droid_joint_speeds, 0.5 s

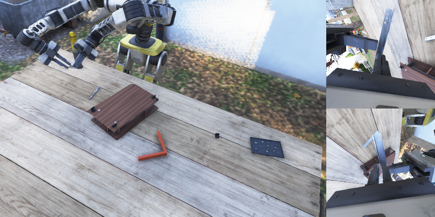R joints 74 26 -61 59 -67 100 -39, 500 -95 207, -37 61 -70, -85 8 52, 11. L joints 114 -2 -122 110 -137 75 -1, 486 -53 212, 86 -8 -51, -36 61 -70, 0. Torso joints 384. Base. Camera 1196 763 921, -65 -30 -70, -46 89 6

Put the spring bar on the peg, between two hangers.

[0.06, 0.18, -0.05, 0.21, -0.04, 0.02, 0.41, 0.86, -0.07, 0.14, 0.08, 0.01, 0.03, -0.03, 0.16, 1.00, 0.000, 0.000, 0.000, 0.000]
